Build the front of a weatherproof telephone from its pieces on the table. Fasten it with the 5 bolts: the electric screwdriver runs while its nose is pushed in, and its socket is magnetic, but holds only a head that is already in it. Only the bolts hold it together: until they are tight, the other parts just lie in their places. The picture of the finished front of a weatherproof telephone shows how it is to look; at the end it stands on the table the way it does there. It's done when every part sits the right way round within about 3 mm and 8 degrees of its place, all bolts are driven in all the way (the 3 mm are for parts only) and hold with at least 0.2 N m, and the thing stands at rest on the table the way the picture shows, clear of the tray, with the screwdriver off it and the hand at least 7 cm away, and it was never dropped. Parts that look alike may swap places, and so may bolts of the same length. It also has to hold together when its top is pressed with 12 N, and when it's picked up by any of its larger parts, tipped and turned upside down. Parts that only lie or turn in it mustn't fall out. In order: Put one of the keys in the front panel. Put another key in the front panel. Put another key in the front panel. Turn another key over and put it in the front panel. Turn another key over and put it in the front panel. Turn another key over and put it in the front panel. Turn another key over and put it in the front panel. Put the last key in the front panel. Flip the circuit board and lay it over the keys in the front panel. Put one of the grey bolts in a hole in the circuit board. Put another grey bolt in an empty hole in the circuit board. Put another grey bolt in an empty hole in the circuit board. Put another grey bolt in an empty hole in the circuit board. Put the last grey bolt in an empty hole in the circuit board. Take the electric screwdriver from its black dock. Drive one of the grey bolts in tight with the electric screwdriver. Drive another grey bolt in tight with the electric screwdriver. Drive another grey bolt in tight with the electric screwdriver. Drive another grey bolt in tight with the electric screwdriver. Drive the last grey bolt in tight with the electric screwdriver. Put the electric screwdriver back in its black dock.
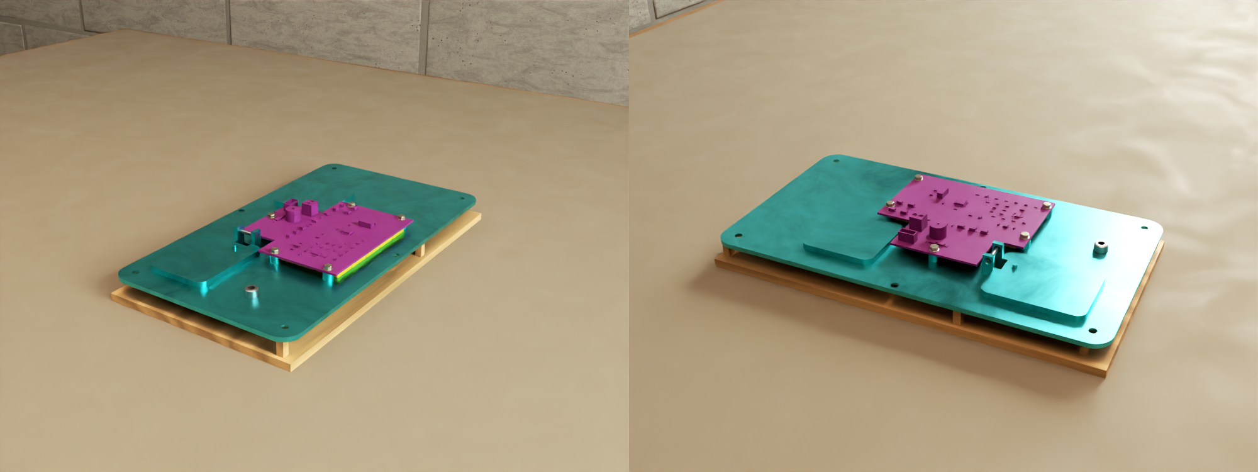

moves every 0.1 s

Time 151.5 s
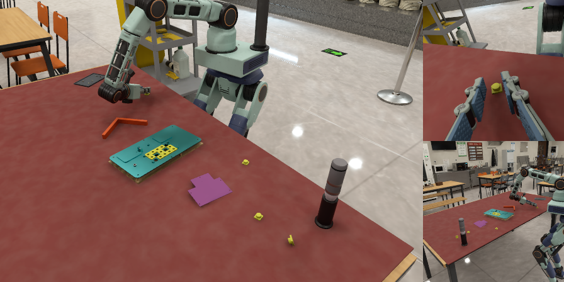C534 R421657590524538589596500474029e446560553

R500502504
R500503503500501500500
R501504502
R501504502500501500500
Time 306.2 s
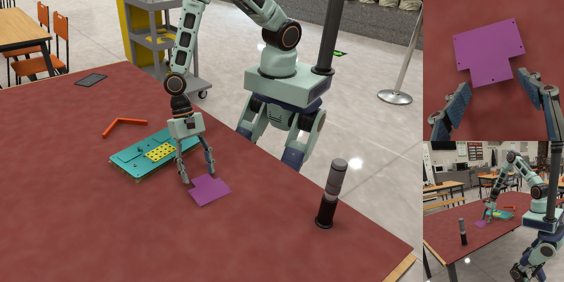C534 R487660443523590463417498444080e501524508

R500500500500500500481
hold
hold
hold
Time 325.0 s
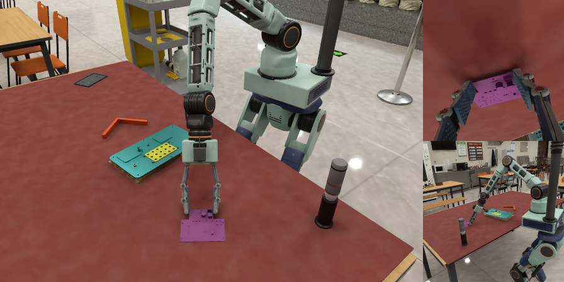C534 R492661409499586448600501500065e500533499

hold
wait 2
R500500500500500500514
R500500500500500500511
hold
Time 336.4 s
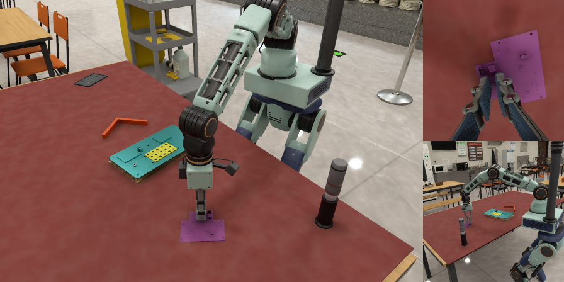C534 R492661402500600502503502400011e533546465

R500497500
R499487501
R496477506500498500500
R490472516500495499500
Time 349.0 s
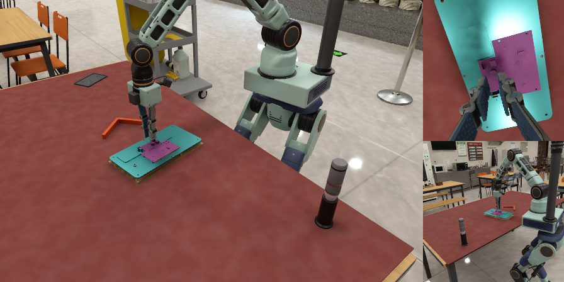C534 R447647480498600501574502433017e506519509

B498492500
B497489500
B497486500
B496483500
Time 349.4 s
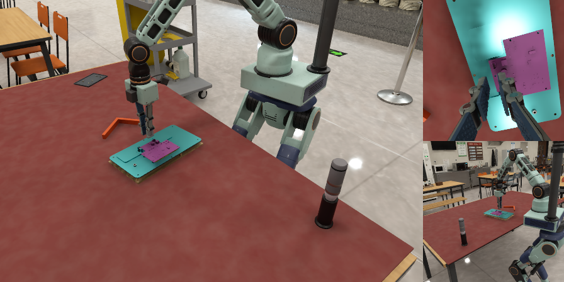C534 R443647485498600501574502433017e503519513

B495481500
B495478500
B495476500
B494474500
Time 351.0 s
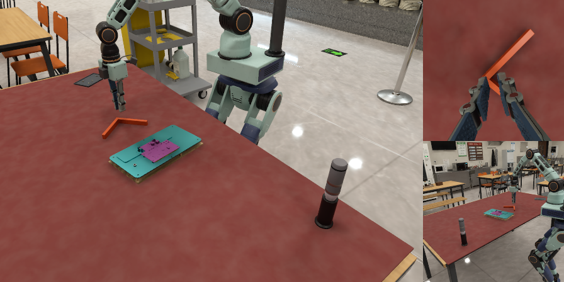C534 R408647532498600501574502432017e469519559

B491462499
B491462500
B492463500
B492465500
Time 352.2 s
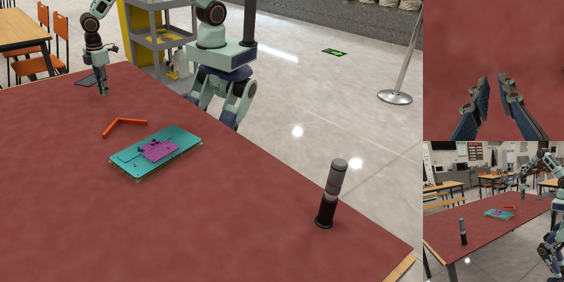C534 R383647566498600501574502432017e443519594

B496483499
B497486499
B498489500
B498492500
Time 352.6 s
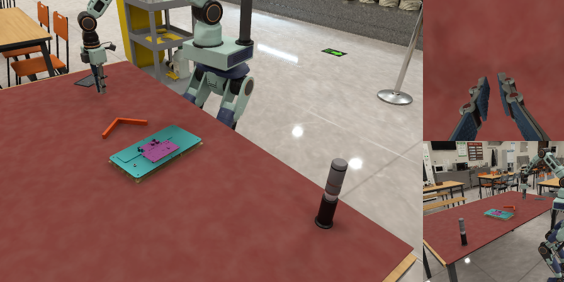C534 R379647571498600501573502432017e439519599

B499495500
B499498500
hold
hold
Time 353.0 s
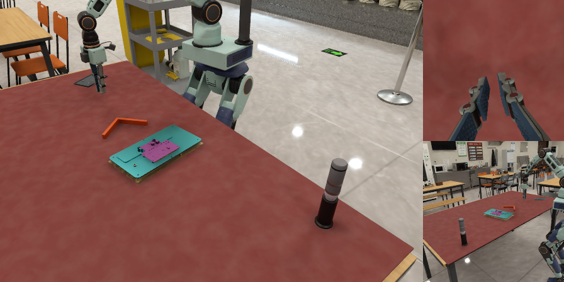C534 R379647572498600501573502432017e438519600

hold
hold
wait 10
R498500504500501500500
R494499514500503500500
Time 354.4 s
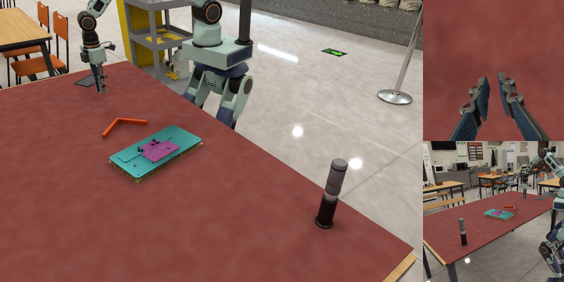C534 R379647573498600501573502432017e438519601

R490499526500505500500
R485499536500507500500
R481499542500508500500
R479497543500509500500
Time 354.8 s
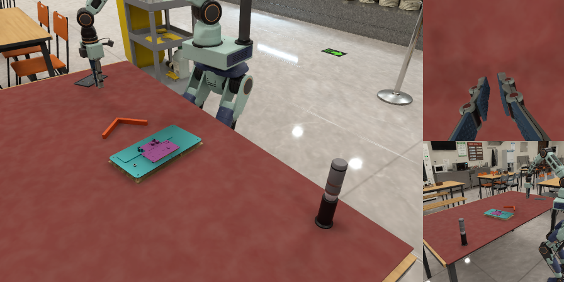C534 R372646587498600501566502425017e435519607

R479496544500509499540
R481497546500509499540
R482498547500509500540
R482498546500509500540
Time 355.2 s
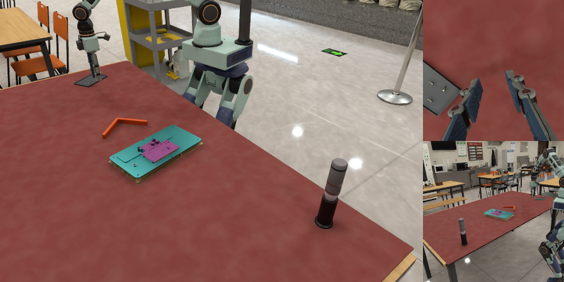C534 R364645607499600501555501416049e431520616

R482499546500509500540
R481501546500509500540
R481500545500509501533
R481499543500509501500
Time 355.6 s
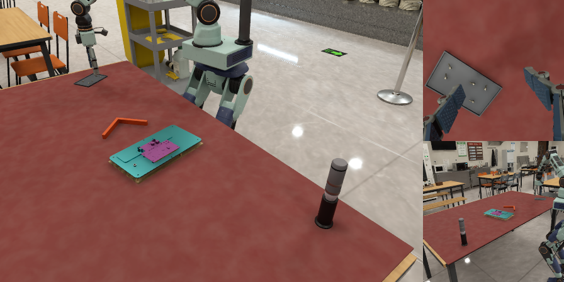C534 R355645627499600500543501410106e426523624

R483500537500508500500
R488503527501506500500
R493504516501503500500
R497502507
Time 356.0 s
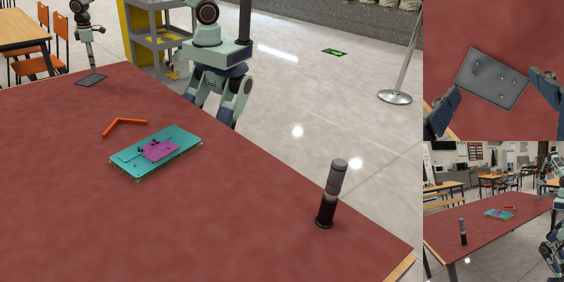C534 R350645639500600501535501406110e422528630

hold
hold
hold
hold
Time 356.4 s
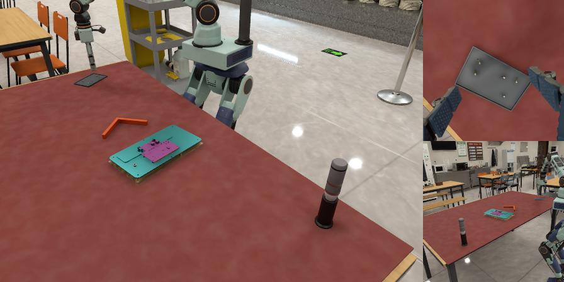C534 R350645640500600501535501406110e421528630

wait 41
R500500500500501500500
R499500499500504500500
R498501499500507500500
R497502498500512500500
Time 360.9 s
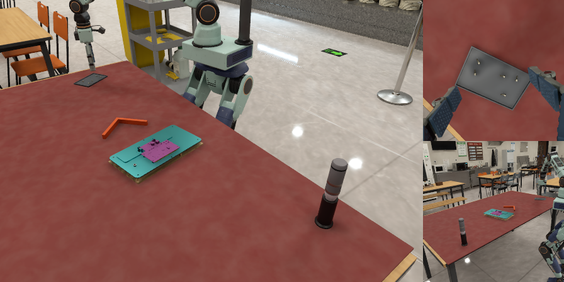C534 R349646640500600501529501404110e421528629

R496502497500516500500
R495501497500517500500
R495501497500518500460
R495502498500518500460
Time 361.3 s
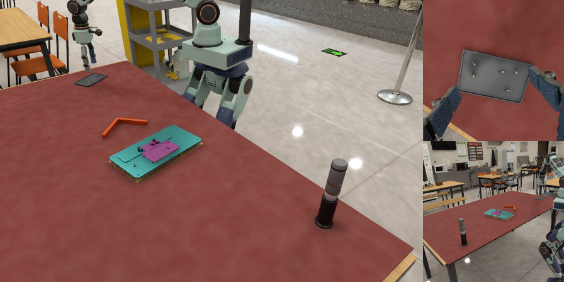C534 R347646638500600501503501400109e420530627

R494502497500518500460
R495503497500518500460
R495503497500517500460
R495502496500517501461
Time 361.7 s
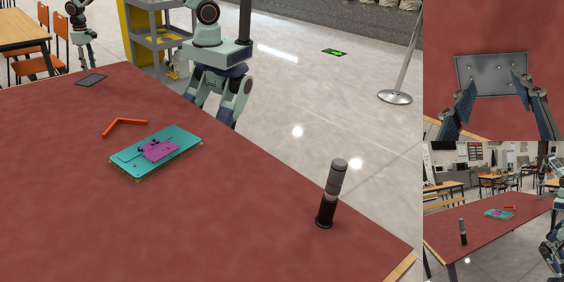C534 R344647637501600501476501403053e418533624

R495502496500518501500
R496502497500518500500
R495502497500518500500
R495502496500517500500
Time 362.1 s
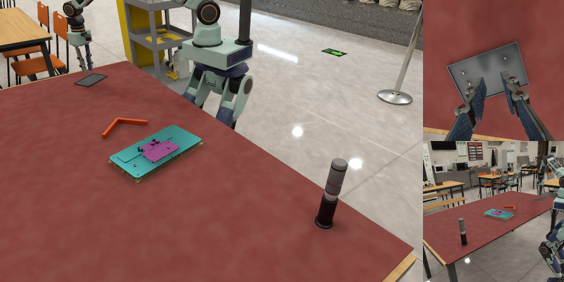C534 R342648635500600501450501413028e417536621

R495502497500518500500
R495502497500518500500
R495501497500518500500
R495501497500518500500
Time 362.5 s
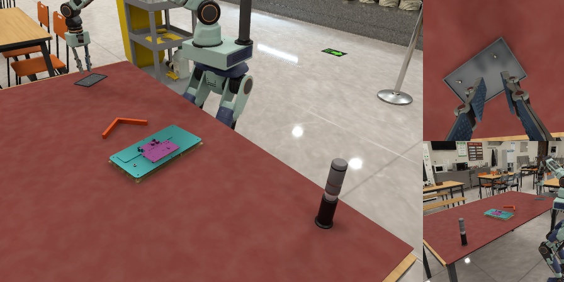C534 R339649634501600501428501430028e416539619

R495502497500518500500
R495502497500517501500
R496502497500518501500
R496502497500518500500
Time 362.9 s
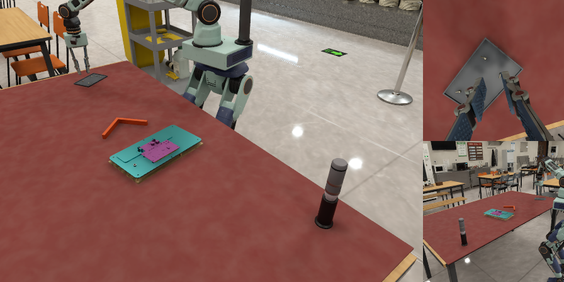C534 R337650633500600500412501453028e415541617

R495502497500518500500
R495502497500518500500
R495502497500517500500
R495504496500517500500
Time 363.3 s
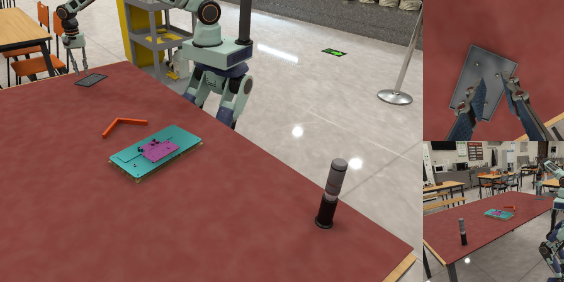C534 R335651632501600500402501479028e414545615

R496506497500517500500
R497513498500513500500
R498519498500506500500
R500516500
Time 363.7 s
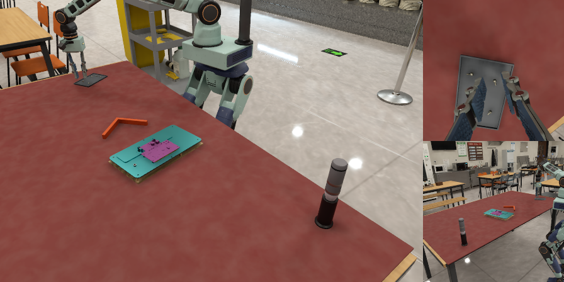C534 R333656631502600500400502497028e412550614

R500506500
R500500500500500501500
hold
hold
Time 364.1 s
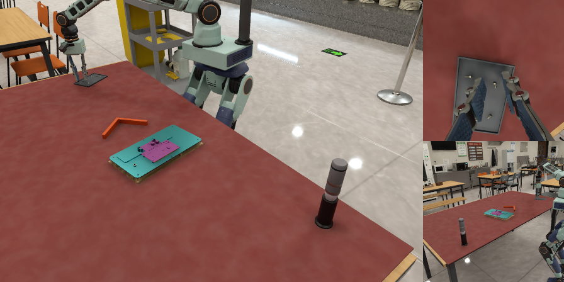C534 R333658631501600500400501497028e412550614

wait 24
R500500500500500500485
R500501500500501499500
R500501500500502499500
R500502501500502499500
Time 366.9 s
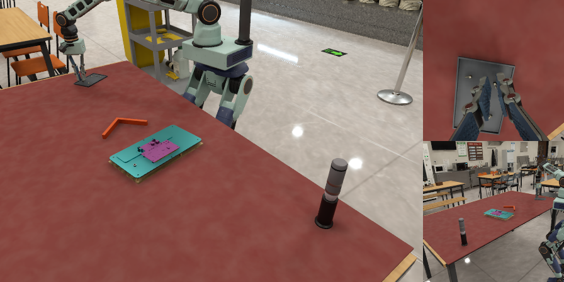C534 R333658631502600500400502499014e411551614

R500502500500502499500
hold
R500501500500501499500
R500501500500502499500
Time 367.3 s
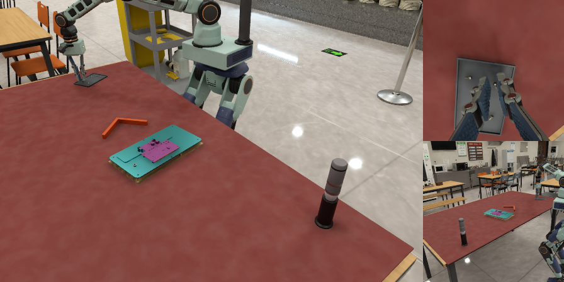C534 R333658631503600500400503501013e411553614

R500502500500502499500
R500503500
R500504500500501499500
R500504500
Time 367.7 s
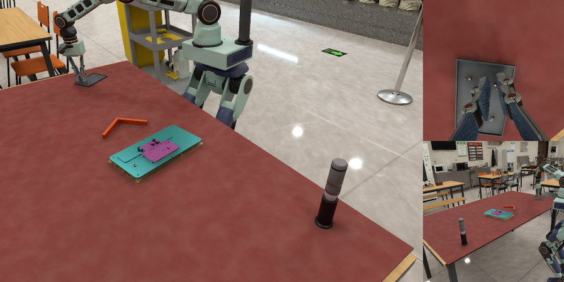C534 R333660631505600500400505503013e410554614

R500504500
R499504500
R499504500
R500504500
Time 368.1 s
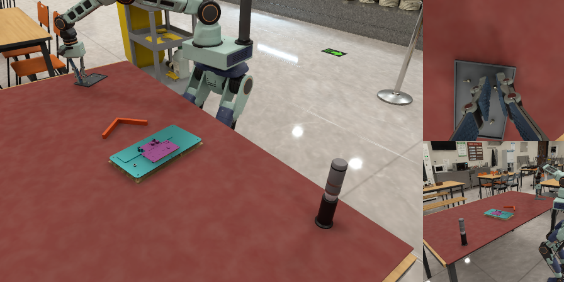C534 R333661631505600500400505504013e410556615

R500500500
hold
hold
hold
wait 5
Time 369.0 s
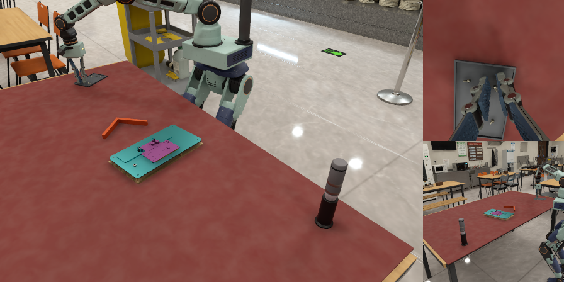C534 R333661631505600500400505504013e410556615

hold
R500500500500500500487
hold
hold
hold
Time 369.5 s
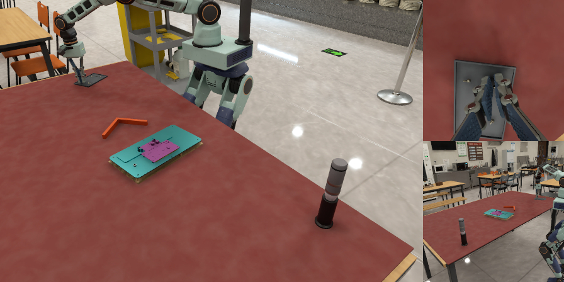C534 R333661631505600500400505504006e410556615

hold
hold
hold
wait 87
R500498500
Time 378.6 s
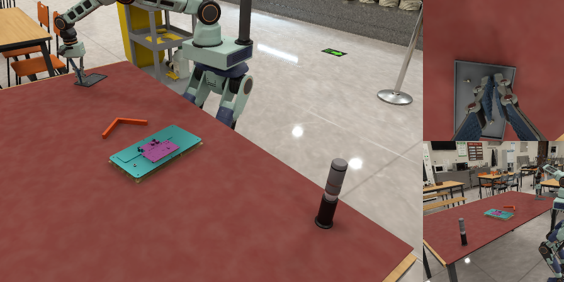C534 R333661631505600500400505504006e410556615

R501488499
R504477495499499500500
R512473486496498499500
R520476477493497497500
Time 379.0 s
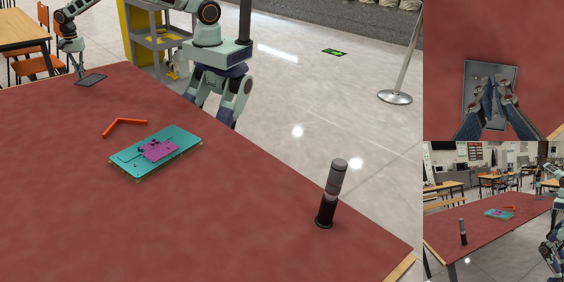C534 R335653628505600497400505502006e413548614

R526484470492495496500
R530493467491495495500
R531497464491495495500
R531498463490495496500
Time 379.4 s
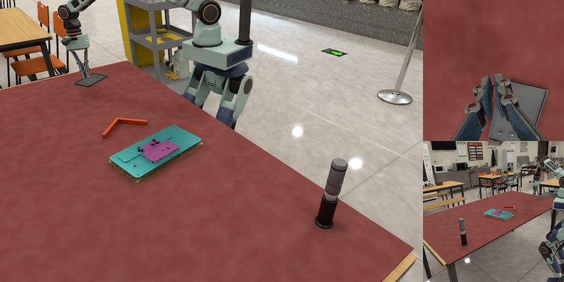C534 R348649614511598485401510494006e418538611

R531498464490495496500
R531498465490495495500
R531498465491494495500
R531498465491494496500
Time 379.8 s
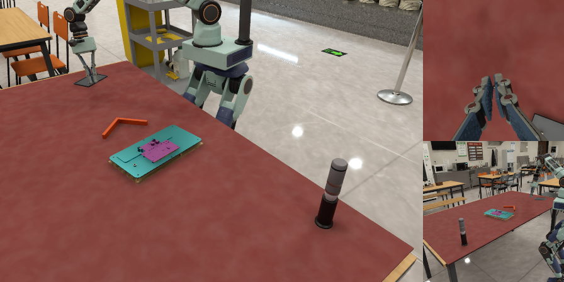C534 R362648598519594472402515484006e422532610

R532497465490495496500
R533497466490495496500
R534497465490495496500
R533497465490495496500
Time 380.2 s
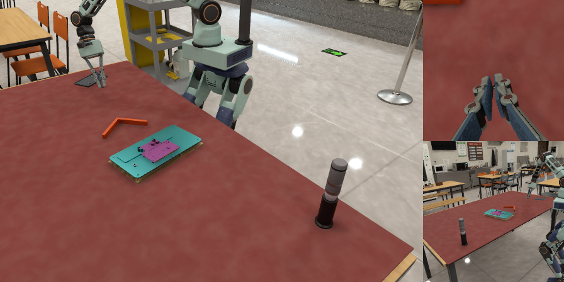C534 R376646582526588461405516474006e426527610

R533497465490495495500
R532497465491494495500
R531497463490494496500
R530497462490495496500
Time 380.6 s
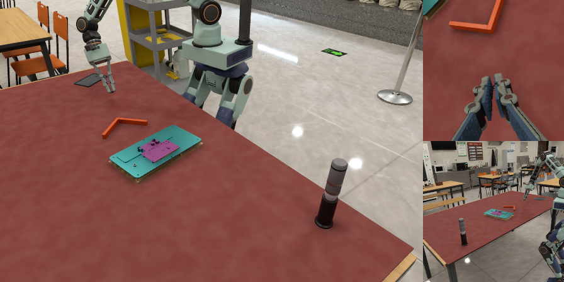C534 R391645566535580451409518463006e428526609

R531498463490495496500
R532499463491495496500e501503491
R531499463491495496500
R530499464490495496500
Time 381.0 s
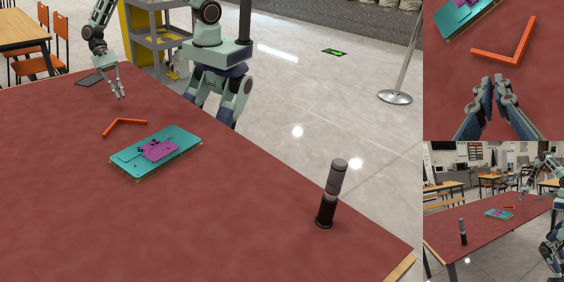C534 R405644550543570444413517454006e428527605

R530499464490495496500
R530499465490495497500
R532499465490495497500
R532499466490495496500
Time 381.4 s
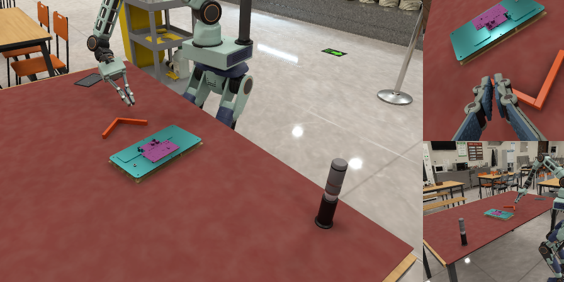C534 R418644534552559438418514445006e427530602

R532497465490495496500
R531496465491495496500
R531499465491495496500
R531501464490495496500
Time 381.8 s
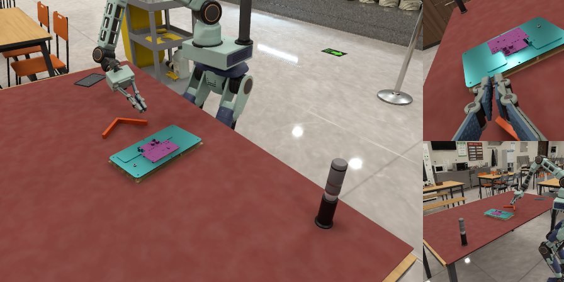C534 R432643518560546435424511436006e425536597

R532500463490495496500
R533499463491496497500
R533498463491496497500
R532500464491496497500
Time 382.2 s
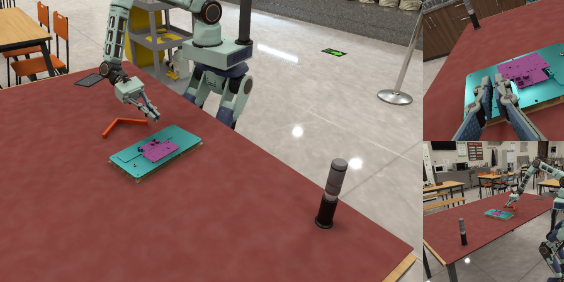C534 R447643501568533434429505429006e424546590

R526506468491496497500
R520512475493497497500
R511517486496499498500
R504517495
